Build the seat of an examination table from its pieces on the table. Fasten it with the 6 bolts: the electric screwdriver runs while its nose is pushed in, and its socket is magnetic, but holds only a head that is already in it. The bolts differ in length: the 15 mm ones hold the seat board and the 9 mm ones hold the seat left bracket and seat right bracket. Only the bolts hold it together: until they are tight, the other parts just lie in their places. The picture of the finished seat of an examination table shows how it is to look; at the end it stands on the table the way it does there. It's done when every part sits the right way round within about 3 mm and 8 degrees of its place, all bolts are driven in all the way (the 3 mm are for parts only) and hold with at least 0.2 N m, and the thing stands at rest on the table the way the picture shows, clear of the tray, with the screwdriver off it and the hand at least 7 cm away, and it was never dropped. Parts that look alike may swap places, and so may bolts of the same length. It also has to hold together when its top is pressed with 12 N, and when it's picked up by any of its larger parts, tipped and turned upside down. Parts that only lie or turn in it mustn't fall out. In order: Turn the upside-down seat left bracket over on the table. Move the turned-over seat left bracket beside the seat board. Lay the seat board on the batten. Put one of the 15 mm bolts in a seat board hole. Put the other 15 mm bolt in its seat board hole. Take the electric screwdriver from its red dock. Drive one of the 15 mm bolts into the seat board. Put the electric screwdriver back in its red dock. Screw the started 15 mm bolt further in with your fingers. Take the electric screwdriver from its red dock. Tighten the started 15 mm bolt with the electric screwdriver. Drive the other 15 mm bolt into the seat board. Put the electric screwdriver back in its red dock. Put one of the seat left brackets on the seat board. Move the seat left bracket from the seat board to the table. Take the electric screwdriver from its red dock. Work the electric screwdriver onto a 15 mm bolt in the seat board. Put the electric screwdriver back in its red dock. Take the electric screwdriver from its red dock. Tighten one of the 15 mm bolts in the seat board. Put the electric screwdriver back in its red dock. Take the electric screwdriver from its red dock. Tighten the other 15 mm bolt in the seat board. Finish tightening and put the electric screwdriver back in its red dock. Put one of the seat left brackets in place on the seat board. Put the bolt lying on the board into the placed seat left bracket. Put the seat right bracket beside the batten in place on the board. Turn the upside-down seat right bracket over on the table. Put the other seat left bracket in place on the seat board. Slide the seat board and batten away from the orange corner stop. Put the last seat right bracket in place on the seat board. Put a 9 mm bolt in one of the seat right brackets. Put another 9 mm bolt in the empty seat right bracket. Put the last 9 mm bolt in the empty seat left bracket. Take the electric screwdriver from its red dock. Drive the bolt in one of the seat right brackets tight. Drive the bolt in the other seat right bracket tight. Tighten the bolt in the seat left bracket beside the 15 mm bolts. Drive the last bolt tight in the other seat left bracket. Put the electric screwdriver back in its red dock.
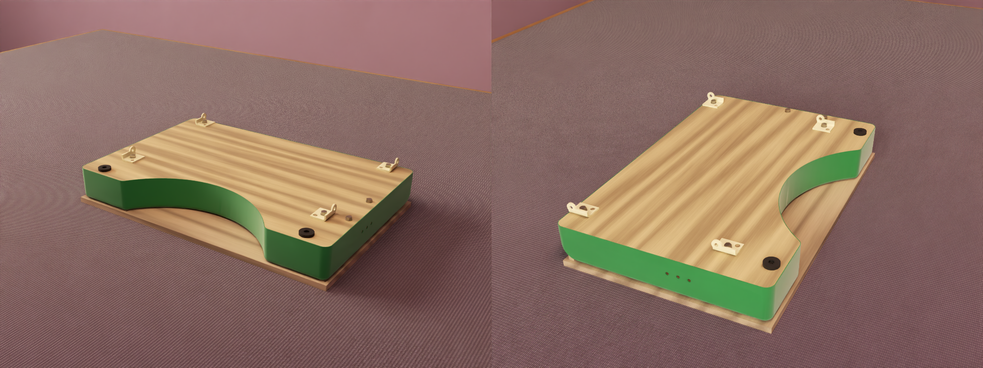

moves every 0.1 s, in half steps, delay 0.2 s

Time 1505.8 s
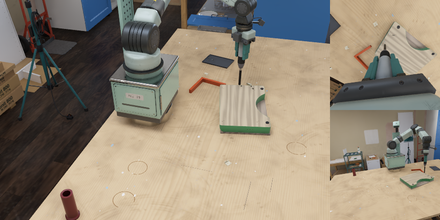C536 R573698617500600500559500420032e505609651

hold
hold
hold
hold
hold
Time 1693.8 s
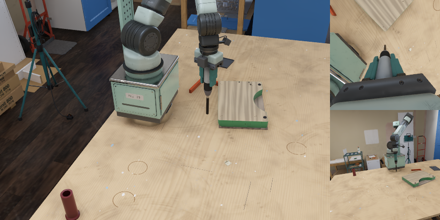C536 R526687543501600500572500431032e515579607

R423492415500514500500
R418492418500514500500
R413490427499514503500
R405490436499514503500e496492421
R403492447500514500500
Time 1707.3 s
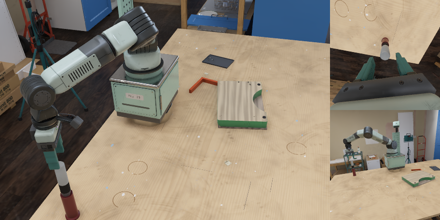C536 R411686448500600500506500400060e473608499

hold
hold
hold
hold
hold
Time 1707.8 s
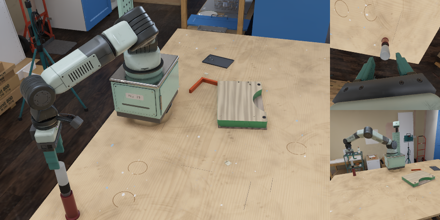C536 R411686448500600500506500400060e473608499

hold
hold
hold
hold
hold
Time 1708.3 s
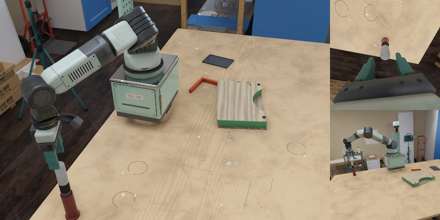C536 R411686448500600500506500400060e473608499

hold
hold
hold
hold
hold
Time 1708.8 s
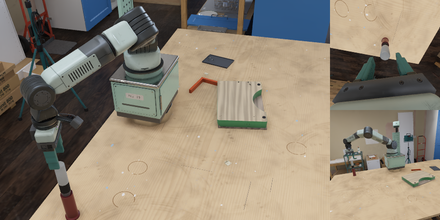C536 R411686448500600500506500400060e473608499

hold
hold
hold
hold
hold
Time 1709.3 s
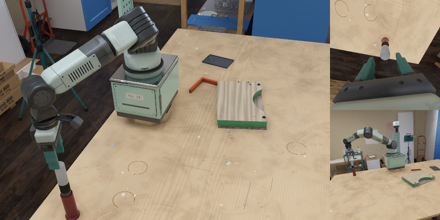C536 R411686448500600500506500400060e473608499

hold
hold
hold
hold
hold
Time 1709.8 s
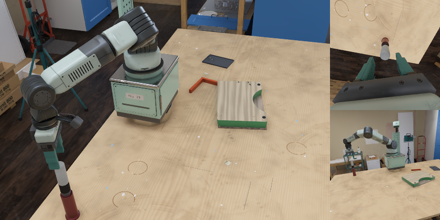C536 R411686448500600500506500400060e473608499

hold
hold
hold
hold
hold
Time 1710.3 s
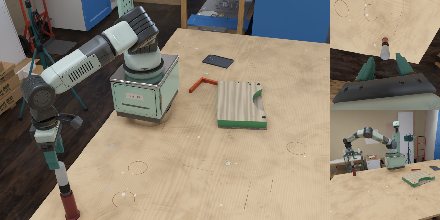C536 R411686448500600500506500400060e473608499

hold
hold
hold
hold
hold
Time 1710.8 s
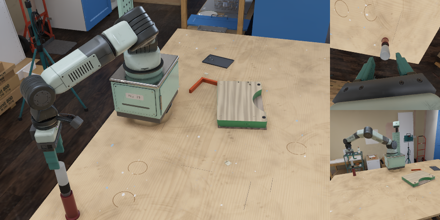C536 R411686448500600500506500400060e473608499

hold
hold
hold
R504500501500500500503
R521500505500498500500
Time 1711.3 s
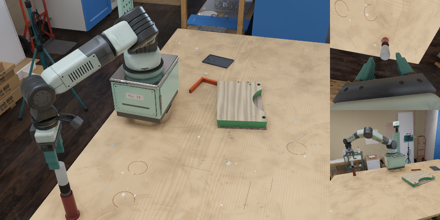C536 R411686448500600500506500400060e473608499

R544500510500494500497
R574500516500488500500
R596498521500484500492
R609500525500482500500
R608500530500482500500
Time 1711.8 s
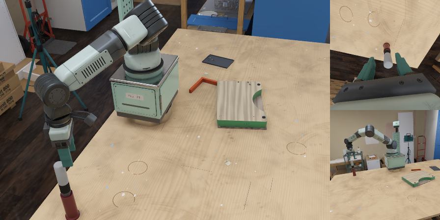C536 R425686452500600499513500401054e483603504

R610502535500482500500e577470549
R612504541502482499495
R611508544502482499500
R610508548500482500500
R607508551500482500500
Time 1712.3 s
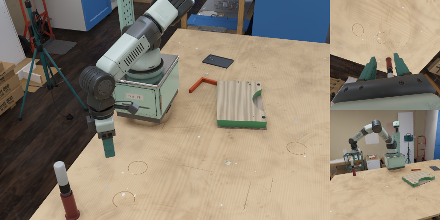C536 R453687461500600500529500404049e502595517

R606508554500482500496
R602508555502484499500e552480569
R602508560502484499500
R596510562500484500500
R596510562500482500496
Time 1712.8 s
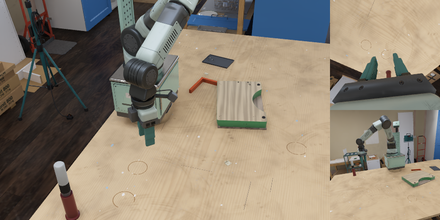C536 R480689475500600500543500410045e516588535

R593512565500482500500
R590512568502484499500e528488573
R590514574502484499500
R588514575500482500495
R585514578500482500500
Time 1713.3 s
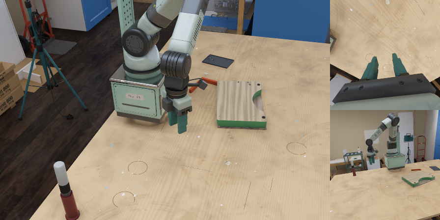C536 R504692492500600500556500417041e523584554

R578514578500484500500
R575514580502484499500e509496569
R575514586502482499496
R571512587500482500500
R571512594500484500500
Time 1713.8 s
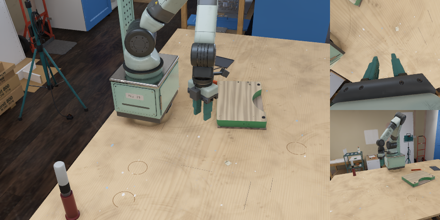C536 R525696512500600500568500427032e526582573

R569514594500484500500
R567518593501484497495e500506568
R565520596501482497500
R562522593500482500500
R560522593500482500500
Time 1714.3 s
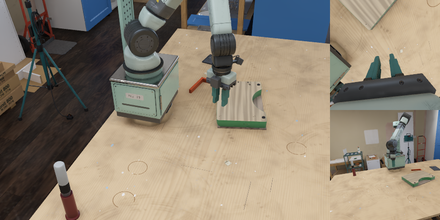C536 R543700537500600500579500438027e526583591

R558522598500482500496
R554520604502482499500
R550520607502482499500
R546520607500482500500e491520565
R543522604500482500500
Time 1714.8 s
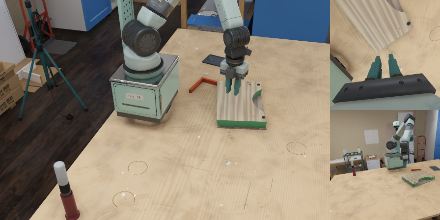C536 R557705562500600500587500451023e525586607

R538522603500482500500
R535524606501482497503
R532526610501482497500e486528558
R531528612502482499500
R527530612500480500500
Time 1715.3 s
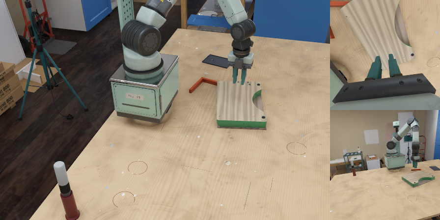C536 R567711590501600500594499466024e523592622

R523532607500480500496
R516536607500480500500
R513540604502480499500
R508554584502484499500
R503564558500490500500e509552533
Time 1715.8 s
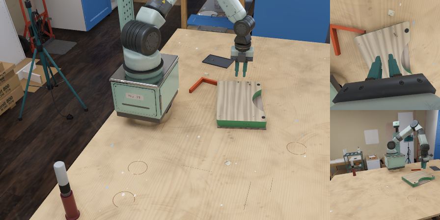C536 R573720618500600500599500483022e520602636

R502558529
R500542513
R500520500
hold
hold
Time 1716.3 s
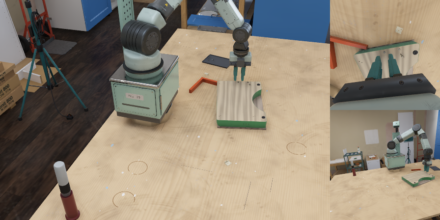C536 R573732626500600499599500488022e523611640

hold
hold
hold
hold
hold
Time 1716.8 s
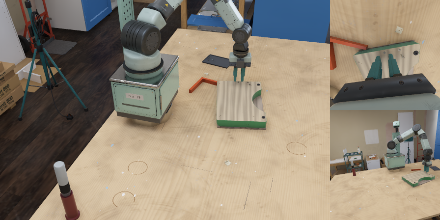C536 R573732626500600500599500488022e523611640

hold
hold
hold
hold
hold
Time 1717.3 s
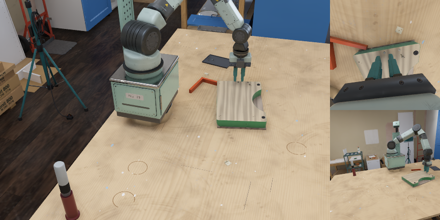C536 R573732626500600500599500488022e523611640

hold
hold
hold
hold
hold
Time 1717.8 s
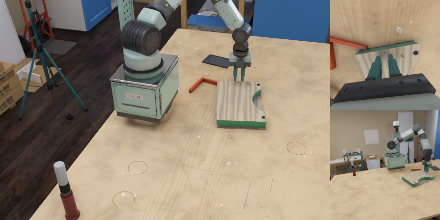C536 R573732626500600499599500488022e523611640

hold
hold
hold
hold
hold
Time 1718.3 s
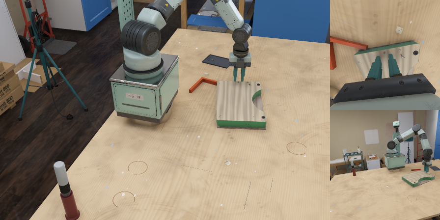C536 R573732626500600499599500488022e523611640

hold
hold
hold
hold
hold
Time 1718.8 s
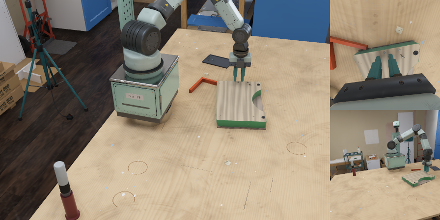C536 R573732626500600499599500488022e523611640

hold
hold
hold
hold
hold
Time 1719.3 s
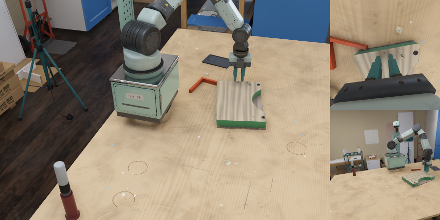C536 R573732626500600499599500488022e523611640

hold
hold
hold
hold
hold
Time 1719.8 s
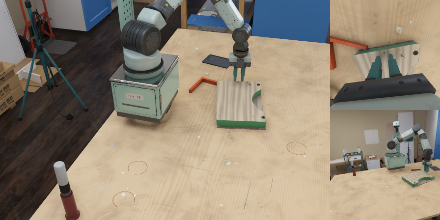C536 R573732626500600499599500488022e523611640

hold
hold
hold
hold
hold
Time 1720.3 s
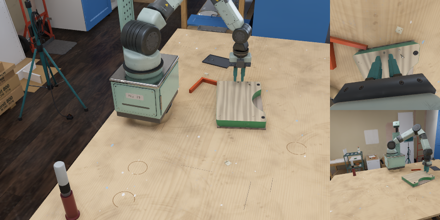C536 R573732626500600499599500488022e523611640

hold
hold
hold
hold
hold
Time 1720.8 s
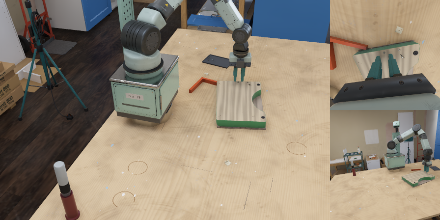C536 R573732626500600499599500488022e523611640

hold
hold
hold
hold
hold
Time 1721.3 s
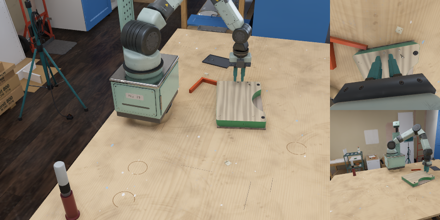C536 R573732626500600499599500488022e523611640

hold
hold
hold
hold
hold
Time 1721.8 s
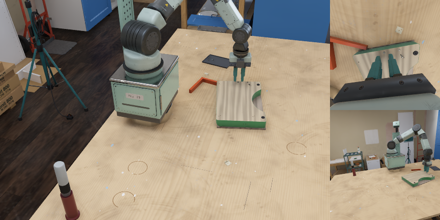C536 R573732626500600499599500488022e523611640

hold
hold
hold
hold
hold
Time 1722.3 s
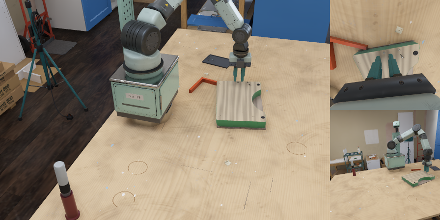C536 R573732626500600499599500488022e523611640

hold
hold
hold
hold
hold
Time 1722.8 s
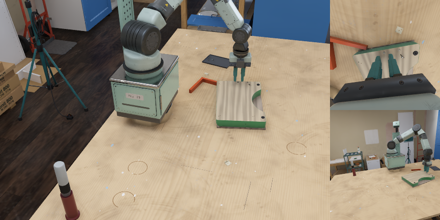C536 R573732626500600499599500488022e523611640

hold
hold
hold
hold
hold
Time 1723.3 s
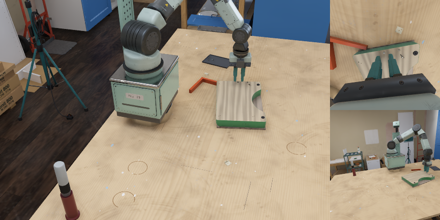C536 R573732626500600499599500488022e523611640

hold
hold
hold
hold
hold
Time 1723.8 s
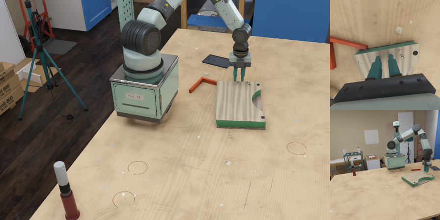C536 R573732626500600499599500488022e523611640

hold
hold
hold
hold
hold
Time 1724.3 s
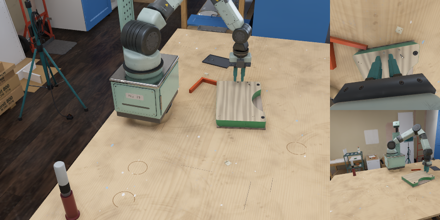C536 R573732626500600499599500488022e523611640

hold
hold
hold
hold
hold
